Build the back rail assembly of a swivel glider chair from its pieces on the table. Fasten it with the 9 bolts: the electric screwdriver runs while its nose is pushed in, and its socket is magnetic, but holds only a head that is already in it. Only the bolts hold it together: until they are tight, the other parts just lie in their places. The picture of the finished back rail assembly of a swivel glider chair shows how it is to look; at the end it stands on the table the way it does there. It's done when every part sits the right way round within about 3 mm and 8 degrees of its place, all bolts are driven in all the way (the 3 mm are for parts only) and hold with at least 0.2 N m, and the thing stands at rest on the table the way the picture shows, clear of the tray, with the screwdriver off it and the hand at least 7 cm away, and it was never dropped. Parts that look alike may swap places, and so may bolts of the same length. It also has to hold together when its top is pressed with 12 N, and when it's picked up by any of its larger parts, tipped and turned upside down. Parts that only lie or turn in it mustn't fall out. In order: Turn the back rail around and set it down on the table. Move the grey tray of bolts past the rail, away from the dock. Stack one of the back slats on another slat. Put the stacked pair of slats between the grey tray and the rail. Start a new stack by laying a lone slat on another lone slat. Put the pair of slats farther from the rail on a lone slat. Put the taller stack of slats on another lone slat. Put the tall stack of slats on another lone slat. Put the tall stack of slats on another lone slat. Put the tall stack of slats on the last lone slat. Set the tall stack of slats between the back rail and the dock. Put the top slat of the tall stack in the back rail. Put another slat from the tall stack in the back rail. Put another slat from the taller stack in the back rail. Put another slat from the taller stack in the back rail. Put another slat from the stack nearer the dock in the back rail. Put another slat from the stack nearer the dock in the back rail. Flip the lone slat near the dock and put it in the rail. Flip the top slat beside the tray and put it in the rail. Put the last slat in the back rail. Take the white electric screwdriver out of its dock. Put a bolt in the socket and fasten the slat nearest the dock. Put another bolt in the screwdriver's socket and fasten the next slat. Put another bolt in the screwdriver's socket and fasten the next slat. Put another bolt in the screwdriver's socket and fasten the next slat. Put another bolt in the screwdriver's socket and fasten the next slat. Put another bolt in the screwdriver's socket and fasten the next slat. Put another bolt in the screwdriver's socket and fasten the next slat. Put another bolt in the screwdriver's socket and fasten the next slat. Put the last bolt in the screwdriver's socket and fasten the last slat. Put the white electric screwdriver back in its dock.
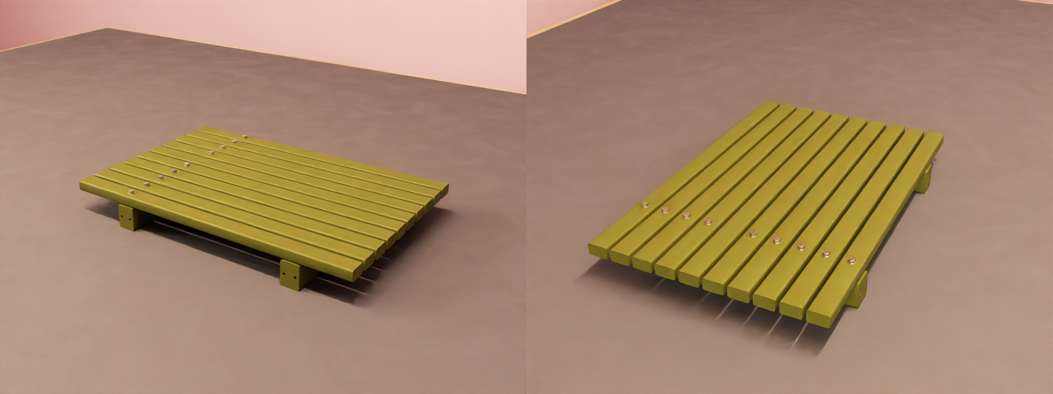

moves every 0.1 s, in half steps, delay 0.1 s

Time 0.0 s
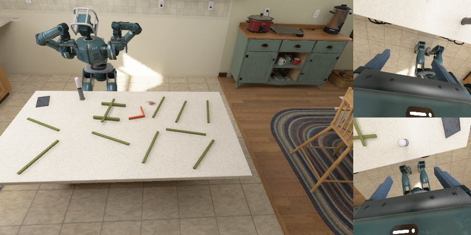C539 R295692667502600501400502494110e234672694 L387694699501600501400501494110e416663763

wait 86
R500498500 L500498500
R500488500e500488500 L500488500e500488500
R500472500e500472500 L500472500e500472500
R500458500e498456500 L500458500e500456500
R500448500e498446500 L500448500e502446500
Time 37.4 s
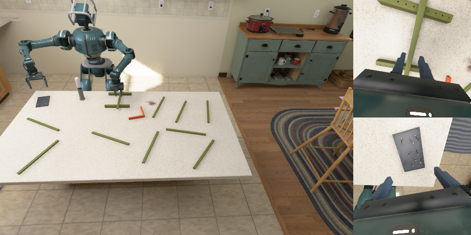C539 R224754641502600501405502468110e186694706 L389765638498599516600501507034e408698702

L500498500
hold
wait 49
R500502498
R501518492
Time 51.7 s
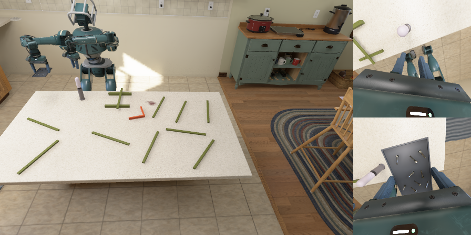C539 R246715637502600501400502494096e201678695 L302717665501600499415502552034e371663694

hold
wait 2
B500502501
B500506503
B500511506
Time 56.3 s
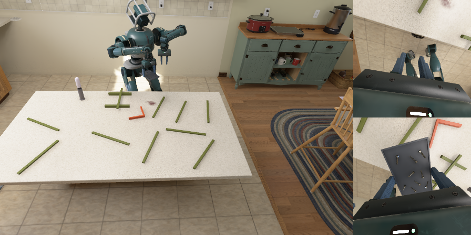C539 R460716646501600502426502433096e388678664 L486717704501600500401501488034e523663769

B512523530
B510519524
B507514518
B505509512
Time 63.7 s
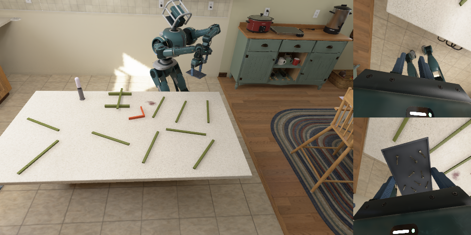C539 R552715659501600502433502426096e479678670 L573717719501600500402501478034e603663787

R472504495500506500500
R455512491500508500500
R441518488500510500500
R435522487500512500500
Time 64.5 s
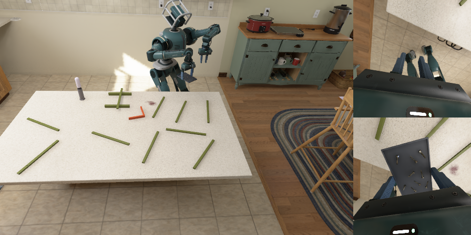C539 R531724656502600501423502436096e458685669 L573717719501600500402501478034e603663787

R431526499502514502500
R431526499500514502500
R433528501500512500500
R435528502500514500500
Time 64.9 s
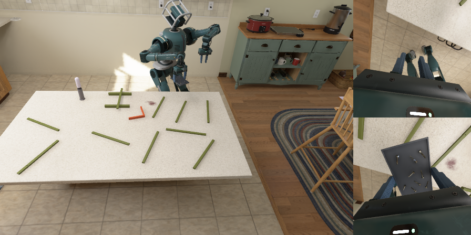C539 R516731655501600502417502444096e444689672 L573717719501600500402501478034e603663787

R435528502500514500500
R437532502500514500500
R435534500500514502500
R436532498500516502500
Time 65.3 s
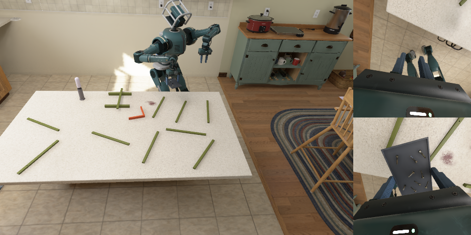C539 R504738655502600501413502451096e430693678 L573717719501600500402501478034e603663787

R436530496500516500500
R436530494500516500500
R436530494500516500500
R436532496500514500500
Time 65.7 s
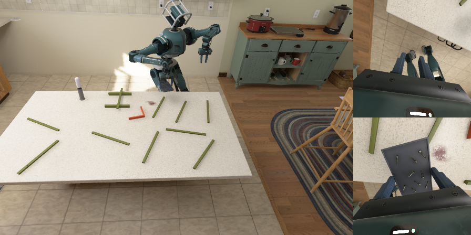C539 R487748654502600501407502464096e419696686 L573717719501600500402501478034e603663787

R435534500502514500500e461512540
R435532502500516500500
R437530504500516502500
R436530506500516500500
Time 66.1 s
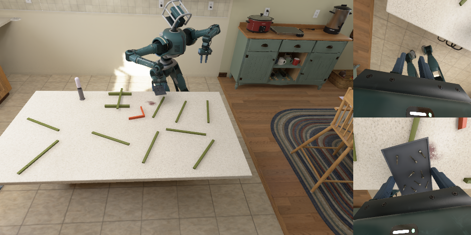C539 R473757653502600501403502475096e410698695 L573718719501600500402501478034e603664788

R438534508500516500500e471508544
R438534510500516500500
R445532511500514500500
R454536511500512502500
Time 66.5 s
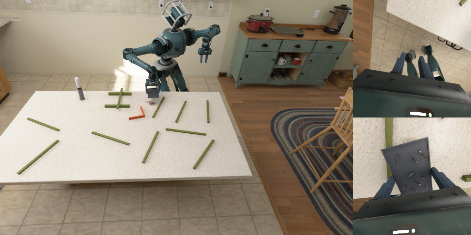C539 R459766654502600501401502487096e403699704 L573717719501600500402501478034e602664788

R468538507500508502500
R483540505500504500500e499504504
R491538503500502500500 Le502492498
R498534500e506502489
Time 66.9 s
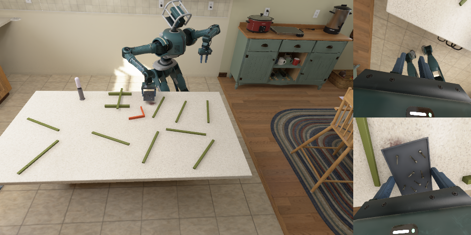C539 R451776656502600500400502493096e401698708 L573717719501600500402501478034e602664788

R500528500 Le502496500
R500518500e503510494
R500506500 Le502496500
R500502502e500508502
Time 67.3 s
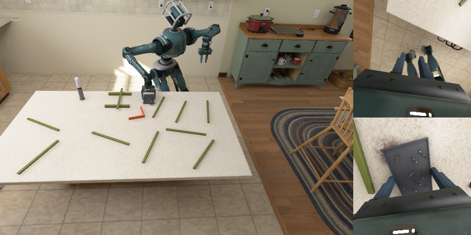C539 R451783656502600500400502494096e403698705 L573717719501600500402501478034e602664788

R500498502
R500498502
R500504502500500500514
hold
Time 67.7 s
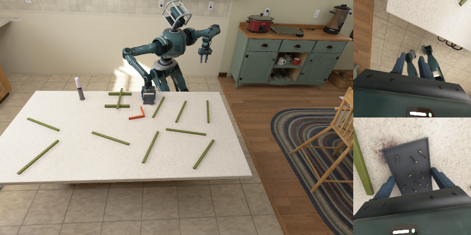C539 R451784656502600500400502494096e403699705 L573717719501600500402501478034e602664788

hold
hold
R500496500
R500488500
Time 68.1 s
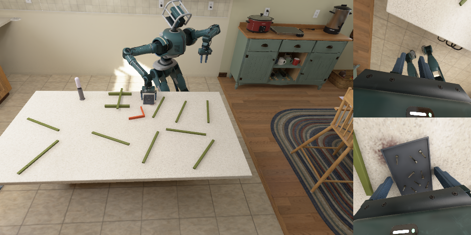C539 R451784656502600500400502494110e403699705 L573717719501600500402501478034e603664788

R500472500
R500454502
R498444502
R498440500e491506519
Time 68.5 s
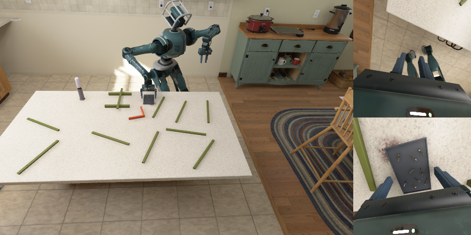C539 R451778656502600500400502494110e402698707 L573717719501600500402501478034e602664788

R500448500
R502466500
R502480500
hold
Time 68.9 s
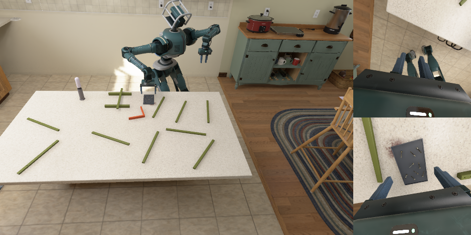C539 R451767656502600500400502494110e400699710 L573717719501600500402501478034e603664787

hold
hold
hold
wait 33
R505500497500502500491
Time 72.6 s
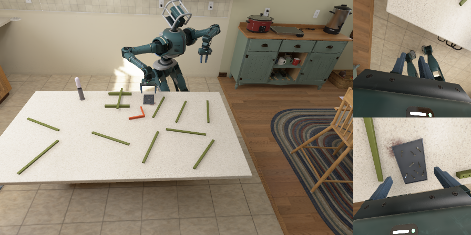C539 R451766656502600500400502494110e400699710 L573717719501600500402501478034e603664788

R520496491
R541492482500504500482
R565486472500508500500
R584484467500512500489
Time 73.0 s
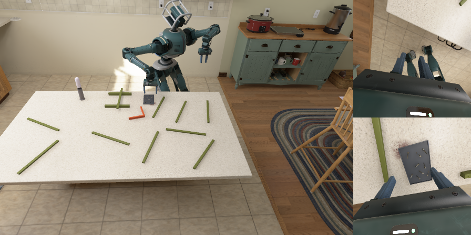C539 R457765653502600500400502497091e402698706 L573717719501600500402501478034e603664788

R593482465500512500500
R593482465500512500490
R597482465500512500500
R597482467500512500490e573488437
